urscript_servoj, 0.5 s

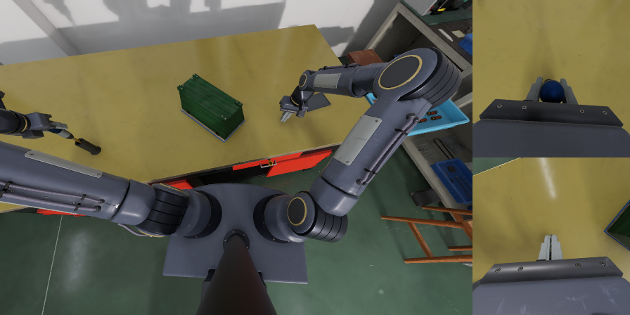R joints 8 43 6 89 -17 48 7, 520 -204 830, -1 19 -98, -1 98 19, 2. L joints 73 24 11 74 10 46 -54, 340 713 950, 44 17 -88, 35 -94 -1, 35. Torso joints 479. Base. Camera 31 5 1469, 39 2 -92, 5 -100 0
servoj([0.1444, 0.7587, 0.0977, 1.5600, -0.3043, 0.8441, 0.1242]) # right
rq_move(251) # right
servoj([1.2710, 0.4105, 0.1862, 1.2848, 0.1827, 0.8036, -0.9408]) # left
rq_move(173) # left
set_torso([0.479])
set_base([0.000, 0.000, 0.0000])

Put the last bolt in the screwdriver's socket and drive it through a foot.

servoj([0.3890, 0.6615, 0.2549, 1.6257, 0.2475, 0.9696, 0.3316]) # right
rq_move(255) # right
servoj([1.2011, 0.2358, 0.1756, 1.3046, 0.1458, 0.9487, -0.8404]) # left
rq_move(255) # left
set_base([0.000, 0.000, 0.0002])
